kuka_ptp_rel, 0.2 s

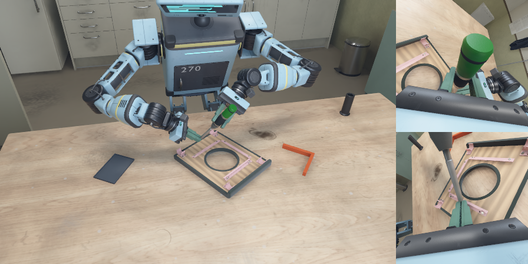R joints 87 46 -63 106 101 -59 158, 498 -92 93, 0 76 -65, 92 -25 -29, 2. L joints 107 32 -75 113 -125 50 -105, 560 -23 205, 50 -67 -55, -37 -74 57, 31. Torso joints 355. Base. Camera 1480 -264 876, -79 14 -60, 18 98 -1

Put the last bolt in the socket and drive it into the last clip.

R: GRIP(0.2)
L: PTP_REL {A1 2.04, A2 -3.10, A3 -0.22, A4 0.03, A5 -2.06, A6 9.54, A7 8.24}
L: GRIP(0.0)
